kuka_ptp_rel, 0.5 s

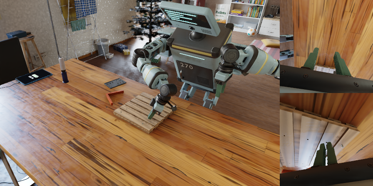R joints 121 2 -104 75 -106 94 -46, 572 -37 52, 22 -38 -90, 86 50 0, 6. L joints 139 59 -83 116 -71 105 -32, 432 279 267, -1 0 -100, 100 -4 -1, 41. Torso joints 349. Base. Camera 1392 498 818, -68 -51 -53, -60 80 1

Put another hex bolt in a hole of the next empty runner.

R: PTP_REL {A1 -0.53, A2 -0.14, A3 -0.32, A4 -0.37, A5 -0.37, A6 -0.46, A7 0.03}
R: GRIP(0.4)
